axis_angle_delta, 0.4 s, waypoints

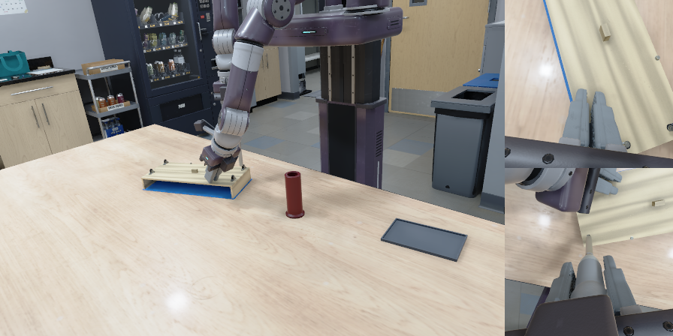R 377 -22 186, 2 1 -100, 43 -90 0, 35. L 480 -32 59, 0 -59 -81, -100 0 0, 8. Base. Camera 1031 804 487, -59 -70 -39, -73 67 -10

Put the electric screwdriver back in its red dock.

right position: 0.0 0.0 0.3; rotation: -0.38 0.92 0.05 0.2; gripper: 0.0
left position: 0.0 0.0 -0.3; rotation: 0.92 0.26 0.30 0.1; gripper: 0.9
base: 0.0 0.0 0.0
